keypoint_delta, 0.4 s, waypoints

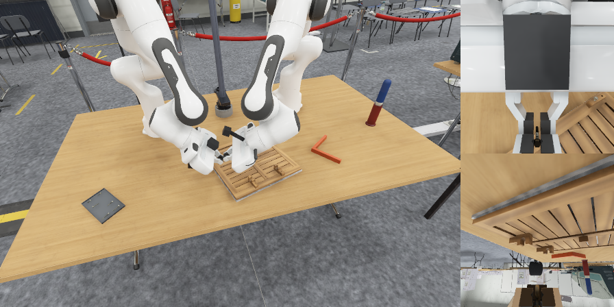R -68 591 652, 73 68 -2, 2 0 100, 7. L -41 578 652, -85 53 2, 3 0 100, 6. Camera 1467, -3 65 76, 100 5 0

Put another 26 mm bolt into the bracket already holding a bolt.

R487497499499502496499502506 L498499501501503496501503508
